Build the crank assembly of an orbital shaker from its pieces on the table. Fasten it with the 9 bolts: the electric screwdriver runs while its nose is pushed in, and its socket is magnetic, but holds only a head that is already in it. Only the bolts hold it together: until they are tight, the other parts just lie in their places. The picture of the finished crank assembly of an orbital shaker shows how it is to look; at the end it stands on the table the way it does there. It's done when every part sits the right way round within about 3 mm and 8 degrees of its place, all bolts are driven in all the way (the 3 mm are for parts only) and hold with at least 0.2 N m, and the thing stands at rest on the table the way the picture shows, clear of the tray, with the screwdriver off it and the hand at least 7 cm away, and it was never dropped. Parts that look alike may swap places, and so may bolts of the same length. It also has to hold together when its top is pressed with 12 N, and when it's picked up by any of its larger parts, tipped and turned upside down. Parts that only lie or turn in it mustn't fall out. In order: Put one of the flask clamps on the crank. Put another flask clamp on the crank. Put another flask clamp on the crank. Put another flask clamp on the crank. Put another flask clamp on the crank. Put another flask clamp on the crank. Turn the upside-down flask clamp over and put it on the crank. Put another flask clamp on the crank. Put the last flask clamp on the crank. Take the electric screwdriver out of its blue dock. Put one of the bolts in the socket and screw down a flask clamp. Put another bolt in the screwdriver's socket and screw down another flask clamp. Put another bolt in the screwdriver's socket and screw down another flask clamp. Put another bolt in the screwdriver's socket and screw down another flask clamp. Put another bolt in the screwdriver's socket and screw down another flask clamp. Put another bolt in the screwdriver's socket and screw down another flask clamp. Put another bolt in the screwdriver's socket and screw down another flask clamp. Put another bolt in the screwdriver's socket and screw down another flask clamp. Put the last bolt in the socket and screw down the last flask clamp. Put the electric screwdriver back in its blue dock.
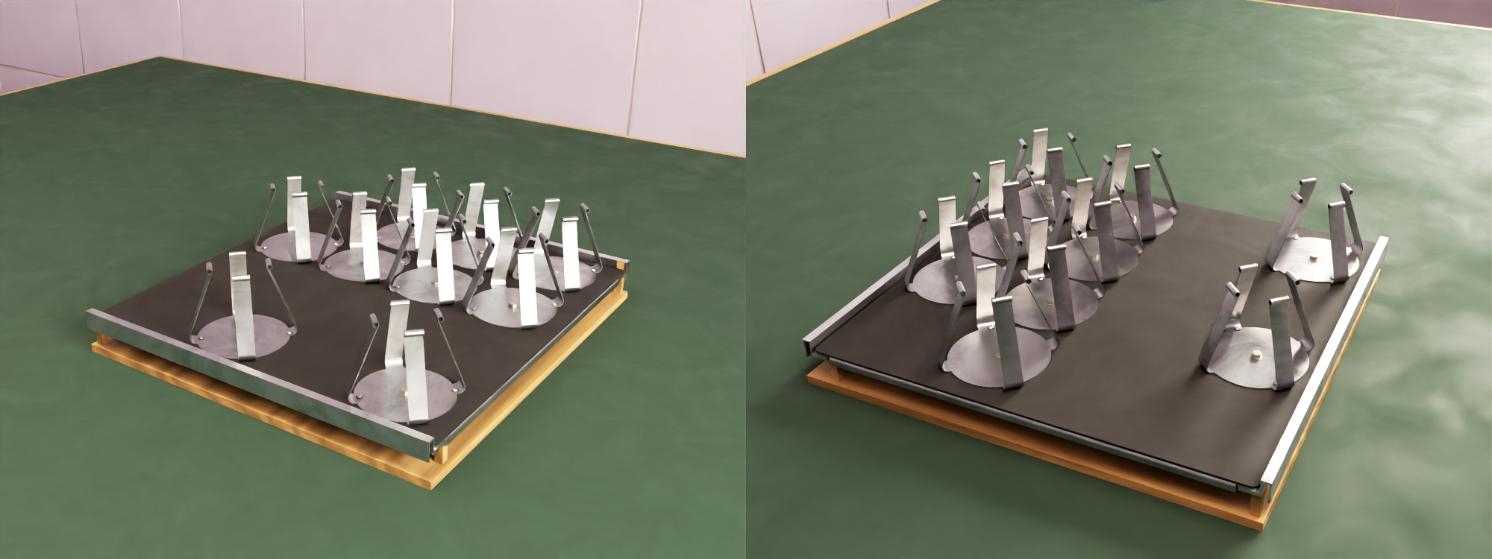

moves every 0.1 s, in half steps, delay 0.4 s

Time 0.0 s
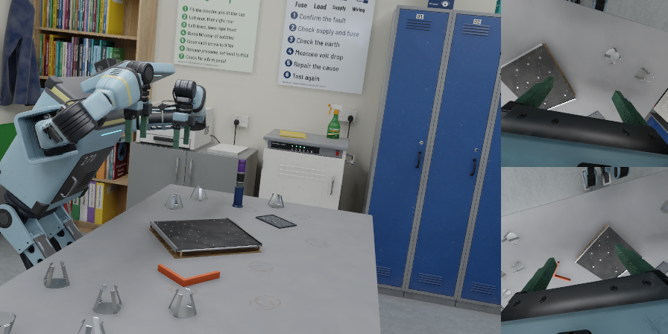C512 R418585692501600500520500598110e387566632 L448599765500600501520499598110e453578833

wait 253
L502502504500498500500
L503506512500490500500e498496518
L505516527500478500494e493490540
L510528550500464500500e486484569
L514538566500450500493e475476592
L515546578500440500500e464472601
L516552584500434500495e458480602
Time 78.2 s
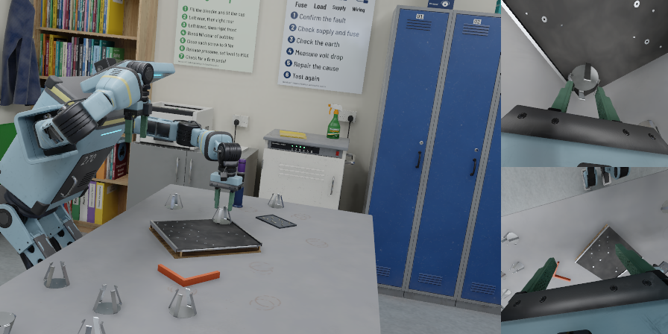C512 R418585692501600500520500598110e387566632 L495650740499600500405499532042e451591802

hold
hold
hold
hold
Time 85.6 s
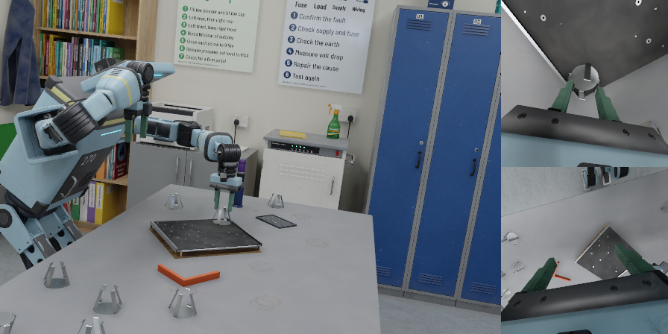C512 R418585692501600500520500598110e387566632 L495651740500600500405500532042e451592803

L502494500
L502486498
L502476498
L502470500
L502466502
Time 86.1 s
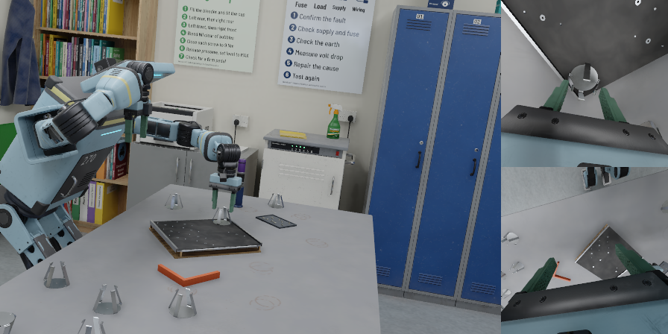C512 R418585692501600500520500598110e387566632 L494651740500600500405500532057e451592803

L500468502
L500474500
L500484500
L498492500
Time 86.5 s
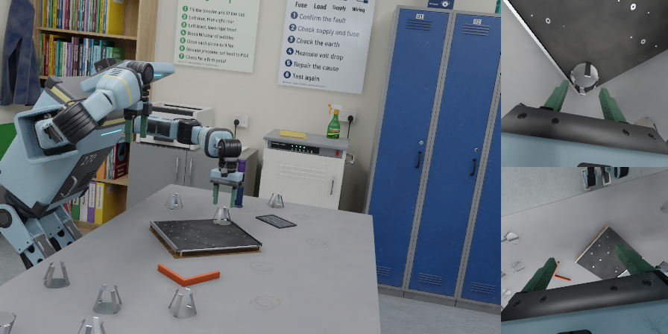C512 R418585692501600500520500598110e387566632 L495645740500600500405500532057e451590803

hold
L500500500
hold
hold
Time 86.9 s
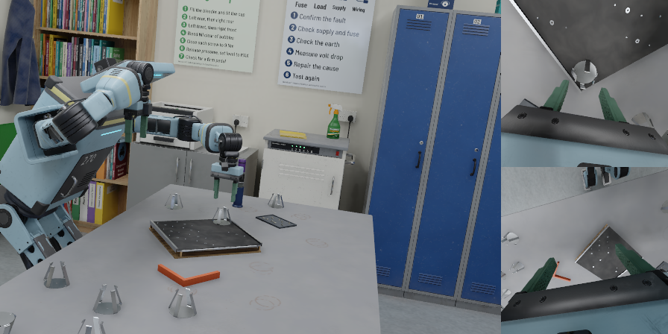C512 R418585692501600500520500598110e387566632 L495640740500600500405500532057e451587803

hold
B500499500
B500497502
B500494503
B500490505
B501487506
L500500498 B501484508
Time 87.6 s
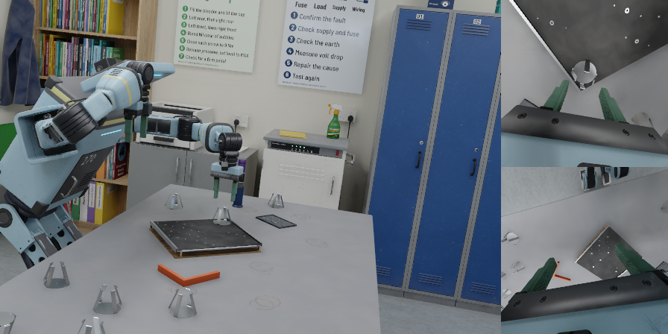C512 R418584692501600500520500598110e387566632 L495640740500600500405500532057e451587803

B501482509
B501479511
B501476512
B501474513
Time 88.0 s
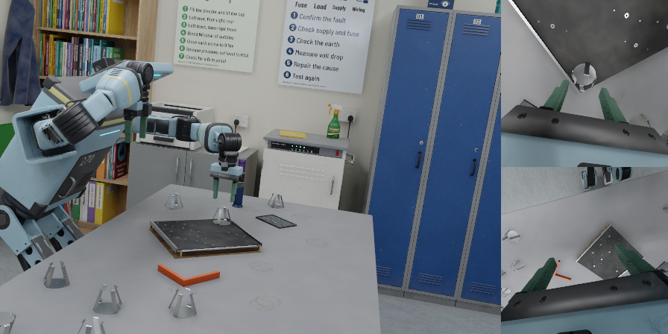C512 R419584689501600500518500598110e388566629 L494640738500600500405500531057e450587801

B502472514
B502469516
B502467517
B502466518
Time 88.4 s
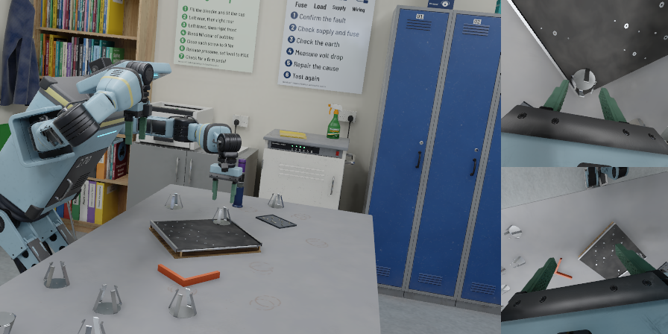C512 R420584682501600500515500599110e391566621 L494640734500600500404500527057e447587795

B502465518
B502463518
B502462519
B502461520
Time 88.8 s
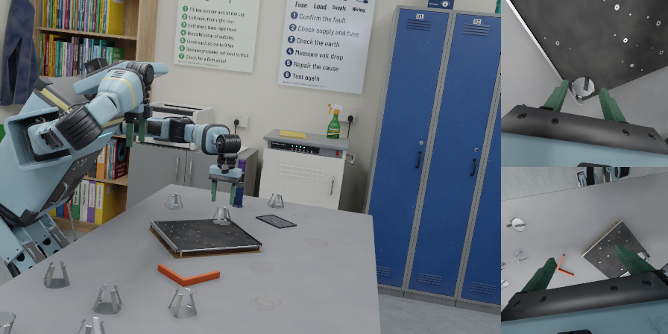C512 R422585672501600500510500599110e396566611 L494640728500600500403500523057e444587787

B502460520
B502460520
B502461520
B503461520
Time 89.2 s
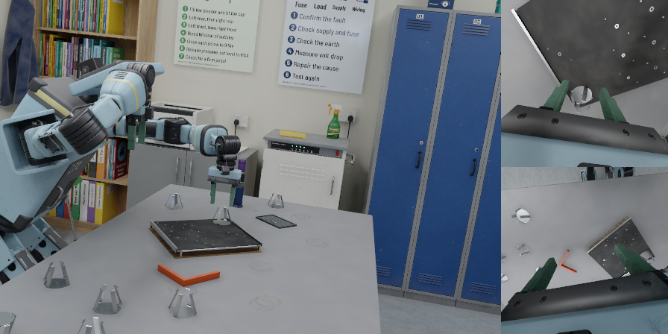C512 R425585661501600500505500600110e403566598 L493640721500600500401500517057e441587777

B503461520
B502462520
B502463519
B502464518
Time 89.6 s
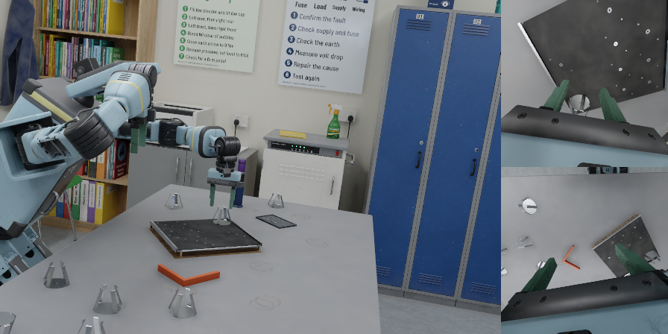C512 R429585650501600500498500600110e410566585 L494640713500600500401500511057e437587766

B502466517
B502468516
B501469516
B501471515
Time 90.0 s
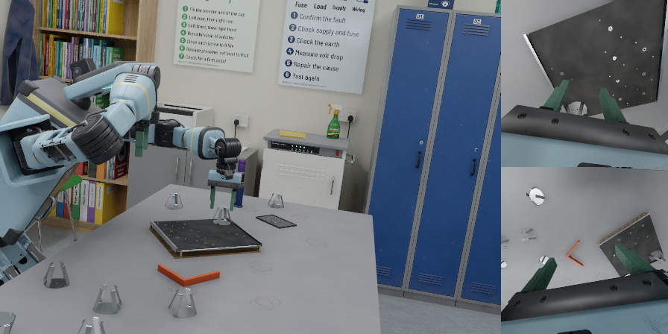C512 R434584639501600500493500600110e419566574 L494640706500600500400500505057e435587756

B501474513
B501476512
B501479511
B501482509
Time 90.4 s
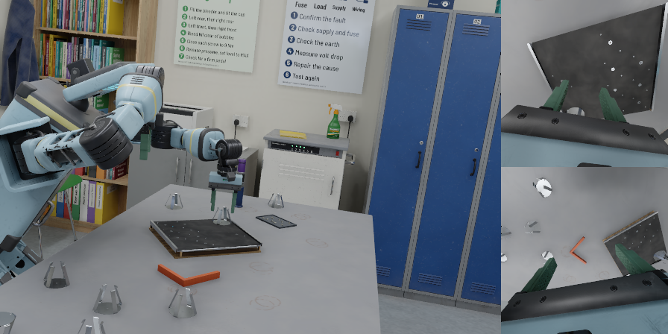C512 R438585630501600500488500599110e427566564 L495640700500600500400500500057e434587746

B501485508
B501487507
B501490505
B500493503
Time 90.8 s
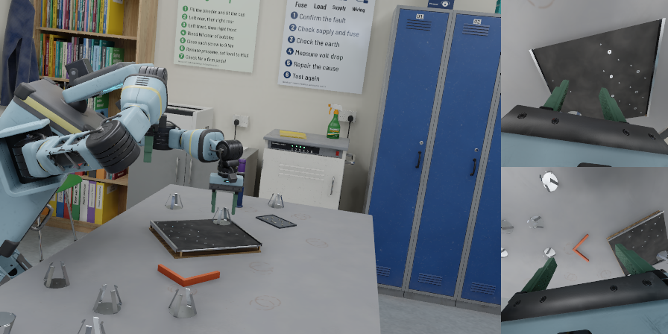C512 R441585623501600500484500599110e433566557 L496640695500600500400500497057e433587739

hold
hold
hold
hold
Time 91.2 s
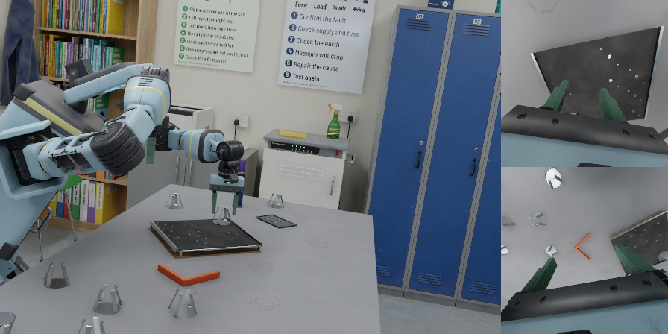C512 R443585620501600500482500598110e436566553 L497640693500600500400500495057e433587736

hold
hold
hold
hold
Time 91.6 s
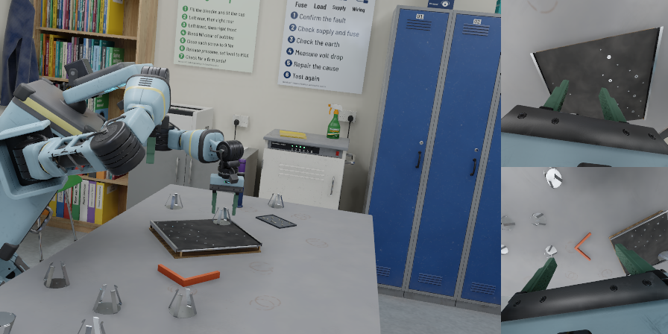C512 R443584620501600500482500598110e436566552 L497640693500600500400500495057e432587735

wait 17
R502504496500504500500 L498500504500498500500
R505510491500510500500e486494484 L492500513500494500500
R512522479500522500494e471490470 L485502528500490500504
R522538466500538500500e463498457 L474502549500482500500
R531552455500554500494 L464502566500476500500
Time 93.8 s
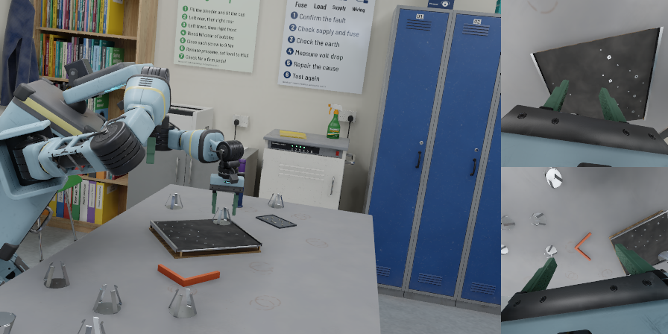C512 R443585620501600500482500598110e436566552 L497640693500600500400500495057e432587735

R536562450500564500500 L458502582500470500500
R540570446500568500495 L451508589500466502500
R543568443500568500500e464534460 L450508587500466502500
R545568439500570500494 L452508585500468502500
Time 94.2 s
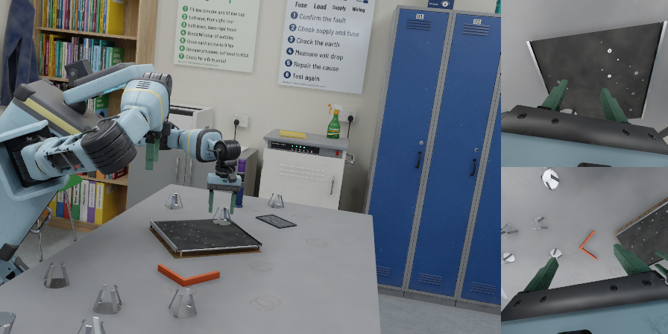C512 R445588617501600500494500600104e431566546 L494641697500600500401500489061e431587744

R545570439500570498500 L456506587500466502500
R543572441498570498495 L457506590500466502500
R543570441498570500500 L456504587500468500500
R543570441500570500494 L456504587500468500500
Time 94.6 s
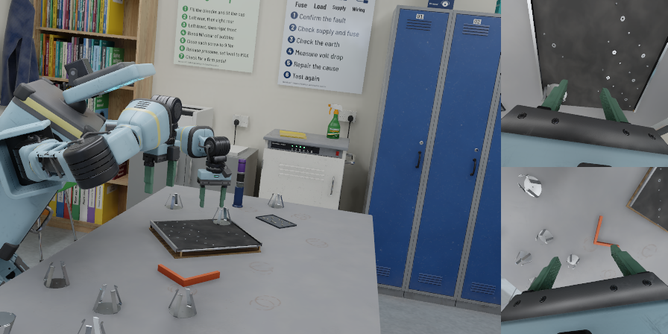C512 R455604604500600500547500588093e424573537 L484642717500600500407501464061e423587764

R541570438500570498500 L456502585500466502500
R541570438500568498495 L456502585500466502505
R541570438500568500500 L451504589500468502500
R539566442500566500496e491510495 L449506591500468500500e428496550
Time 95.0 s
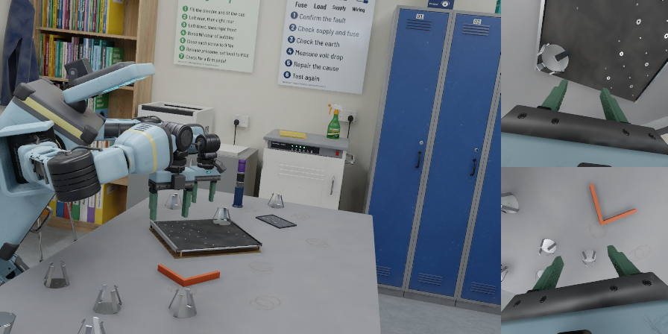C512 R464619591500600500585500552082e418580532 L474643736500600500419500442061e412588781

R536558450498560500500 L449506593500466500500
R530542463498548498500 L449504589500466500503
R519530476500532498500 L450502585500468502500
R510516485500518498500 L448502585500468502500
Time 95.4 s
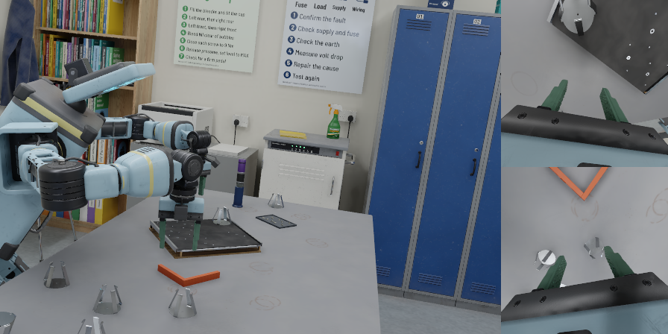C512 R473634577500600500600500503071e414585529 L464643755500600500435500424061e398589793

R505506493 L448504587500466500500
R502500498500502500503 L450506585500468500500
L457504576500472500500
R500500502500498500496 L467502559500478500504
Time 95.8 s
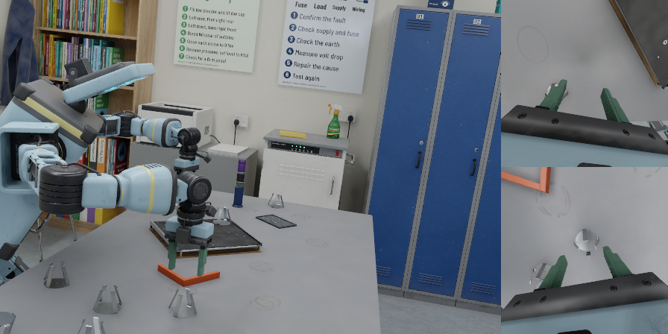C512 R479644569500600500594500467067e414587529 L453644774500600500457500410064e381589802

L479500540502484502500
R500500500500500500500 L489500523502492502500
L497500512500496500497
hold
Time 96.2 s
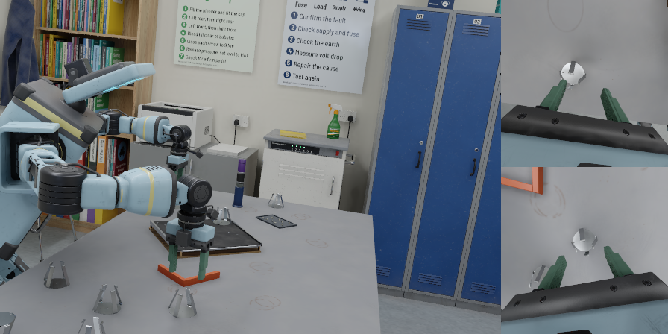C512 R480645568501600500593499463070e414587529 L442645792500600500479500402064e367589807

L500500500
hold
hold
hold
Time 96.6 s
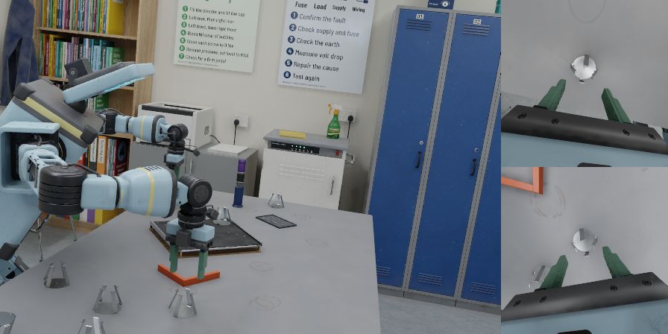C512 R480645568501600500593499464066e414587529 L439645798499600500487500401065e363589807

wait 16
R500504500
R498510498
R498518498
R498528498
R498534496
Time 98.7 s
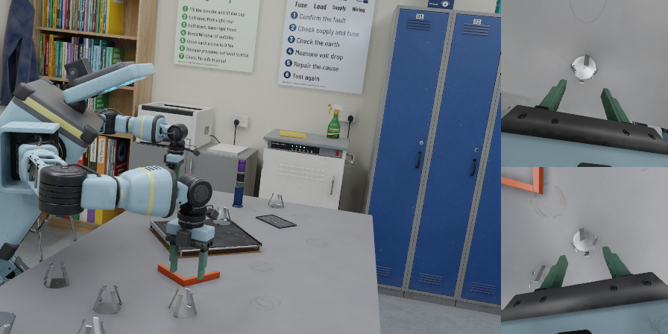C512 R480645568501600500593499464066e414587529 L439645798499600500487500401065e363589807

R499538494
R498534496
R498526500
R498518502
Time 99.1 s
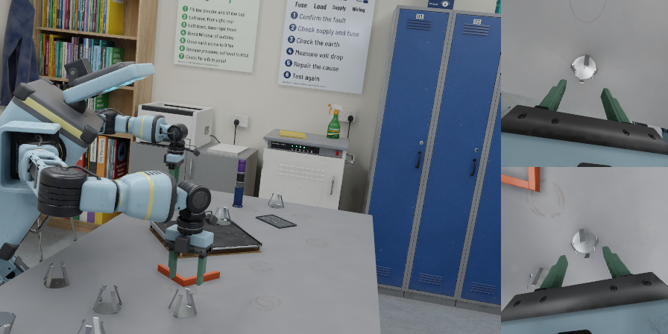C512 R480650567501600500593499464066e413588528 L439645798499600500487500401065e363589807

R500510502
hold
R500502500
hold
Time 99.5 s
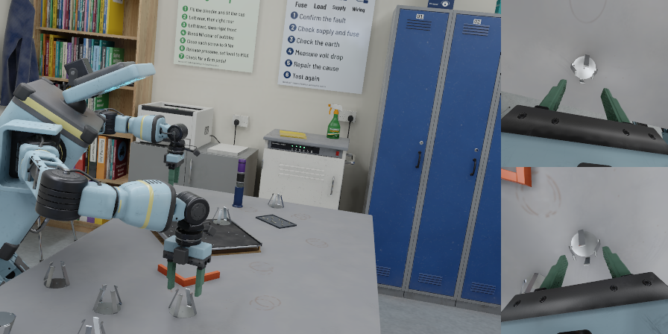C512 R479656567501600500593499464066e413590528 L439645798499600500487500401065e363589807

hold
hold
hold
hold
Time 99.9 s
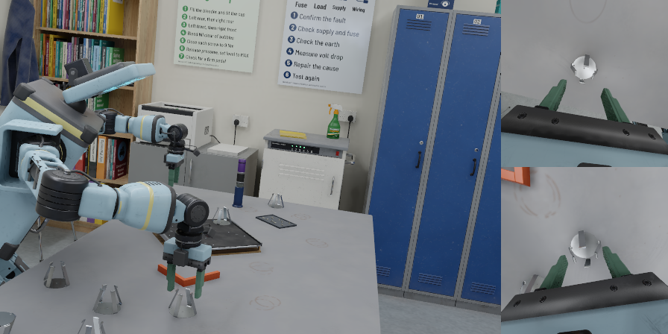C512 R479657567501600500593499464066e413590528 L439645798499600500487500401065e363589807

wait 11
R500500500500500500460
R500500500500500500460
R500500500500500500460
R500500500500500500490
R500500500500500500490
R500494500500500500490
R500484500
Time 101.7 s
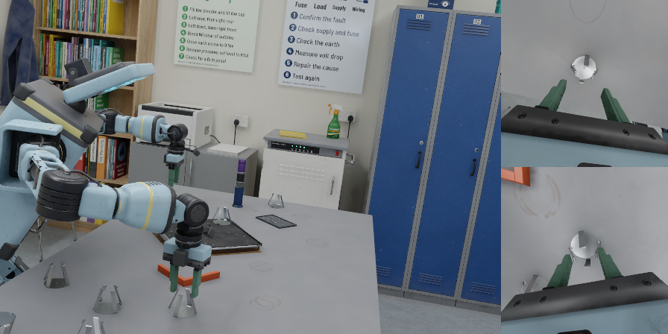C512 R479657567501600500593499464043e413590528 L439645798499600500487500401065e363589807

R500468500
R500454500
R500438502
R500426502
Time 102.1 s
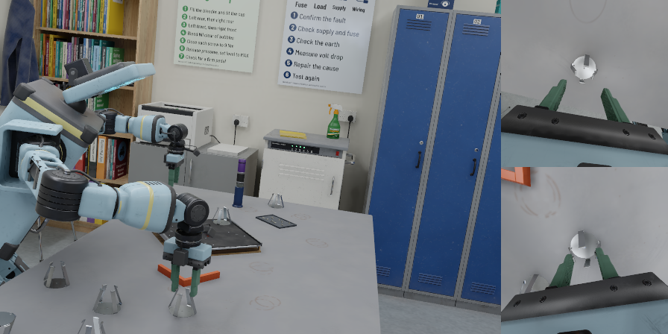C512 R479657567501600500593499464042e413590528 L439645798499600500487500401065e363589807

R499430510e504478502
R495444522
R493460543
R488476565
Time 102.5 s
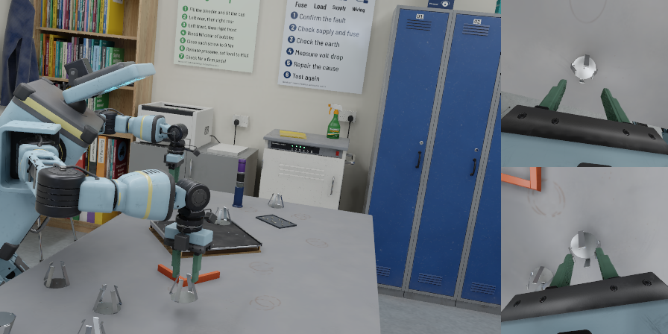C512 R479645567501600500593499464042e413588528 L439645798499600500487500401065e363589807

R482486585
R477492598500498500500e539488527
R474496602
R478498600
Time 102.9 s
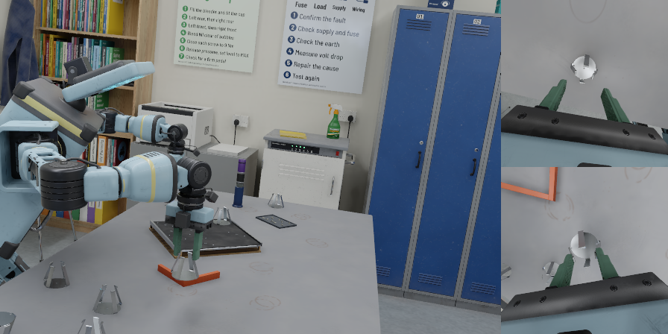C512 R478634574501600500593499464042e414585529 L439645798499600500487500401065e363588807

R481502598500498502500
R482500601e556488553
R480500602
R478500604
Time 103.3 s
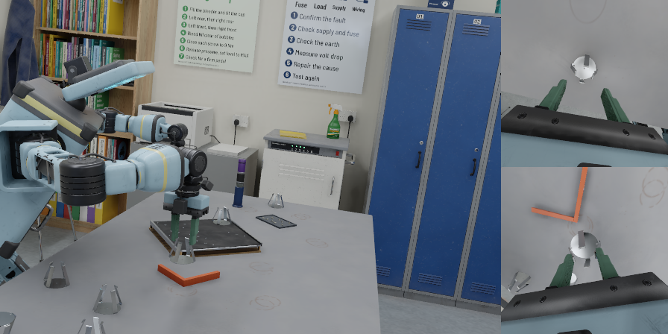C512 R473633595501600500593499464042e422583535 L439645798499600500487500401065e363588807

R478502604502498500500
R480504604e550490574
R482502605
R480500600
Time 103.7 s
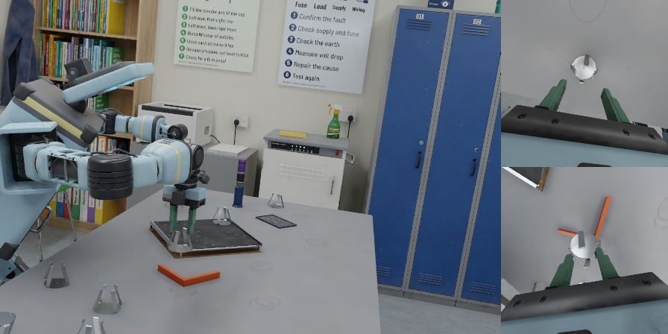C512 R469633617501600500594499465042e434581546 L439645798499600500487500401065e363589807

R478502600500498500500
R478500600
R480498602e525490594
R482498603502498498500
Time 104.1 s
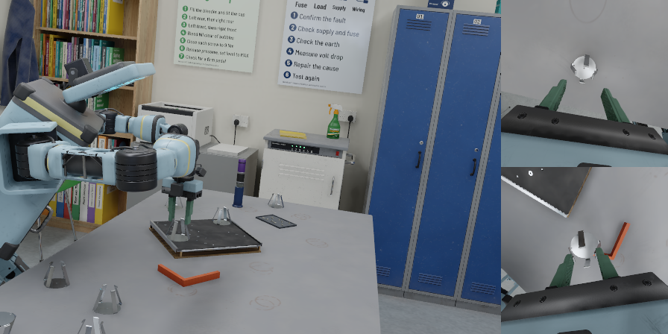C512 R465633639500600500594500466042e446580562 L439645798499600500487500401065e363589807

R482500603
R478504600500498500500
R478498602
R476500600
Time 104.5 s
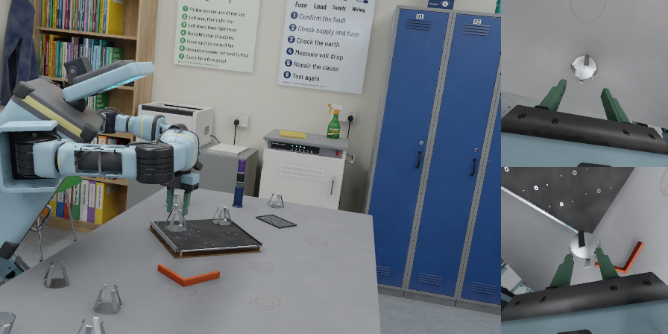C512 R461633662500600500594500467042e453579582 L440645798500600500487500401065e363588807

R479498592
R484496583502498500500
R489496563
R493500541
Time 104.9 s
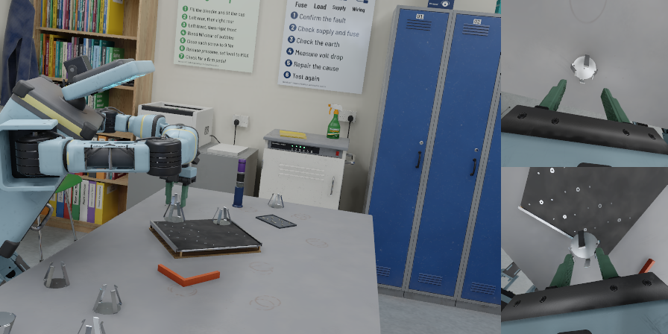C512 R456633684500600500595500468042e455579604 L439645798499600500487500401065e363588807

R497500522
hold
hold
hold
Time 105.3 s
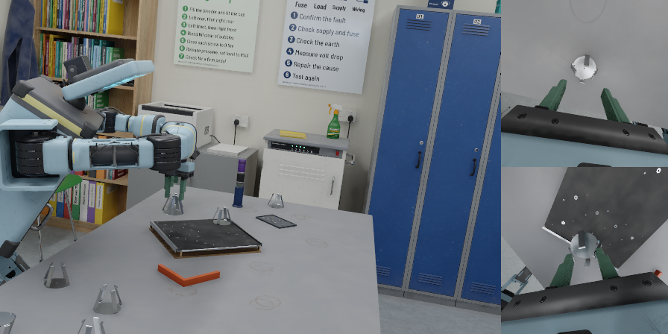C512 R453633700500600500595500469042e452579621 L439645798499600500487500401065e363588807

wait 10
R500504500
R500508500
R500520498
R500532496
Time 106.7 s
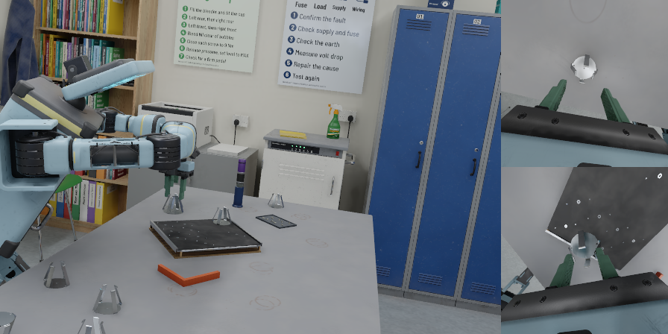C512 R453633701500600501595500469042e452579624 L439645798499600500487500401065e363588807

R500542496
R500546498
R500546498
R500538498
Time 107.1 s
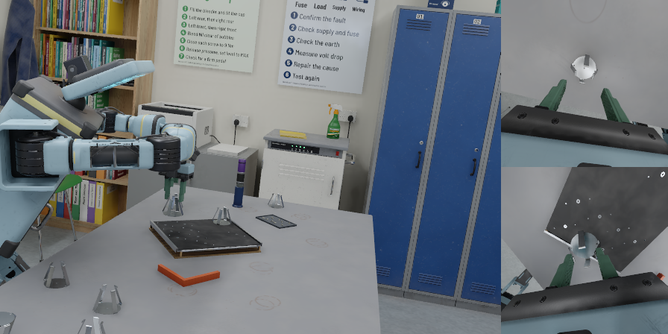C512 R453636701500600501595500469042e452580624 L439645798499600500487500401065e363588807

R498526498
R498516498
R500508500
hold
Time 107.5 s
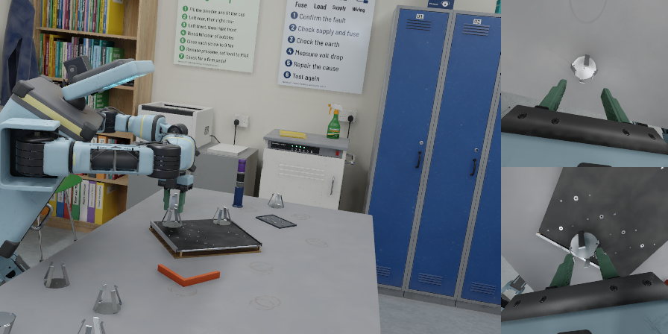C512 R453646700500600501595500469042e452585623 L439645798499600500487500401065e363588807

hold
hold
hold
hold
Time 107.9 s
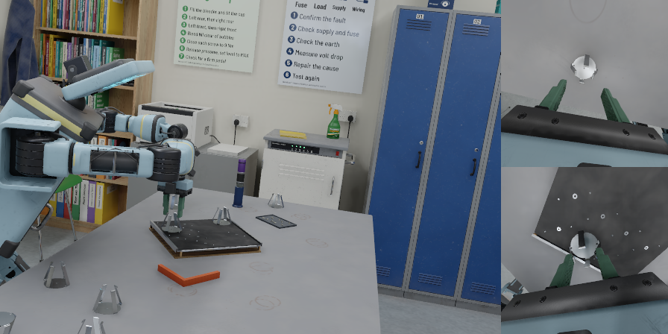C512 R453649700500600501595500469042e452587623 L439645798499600500487500401065e363588807

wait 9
R500502500
R500504500
R500504500
R500504502500502500500
R500506502
R500506500
R500504500
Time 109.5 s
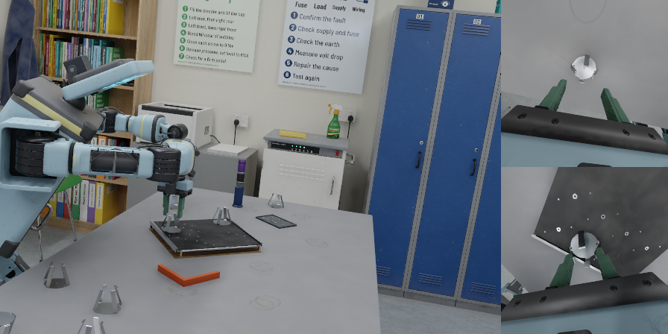C512 R453649700500600501595500469042e452588623 L439645798499600500487500401065e363588807

R500504498
hold
hold
hold
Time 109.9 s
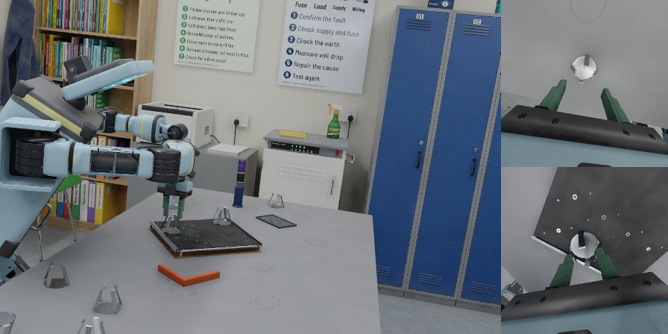C512 R453650701500600501595500468042e452588623 L439645798499600500487500401065e363588807

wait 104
R500502498498500500515
hold
hold
hold
hold
R500496500 L500504500
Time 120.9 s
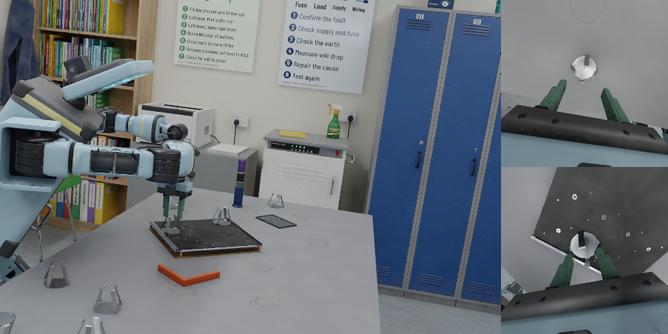C512 R453650701500600501595500468043e452588623 L439645798499600500487500401065e363588807

R500490500 L502510498
R500476500 L506518501
R500464498 L510528503500498500500
R502462484500506500500 L512534503
R504468464500512500504 L510536501
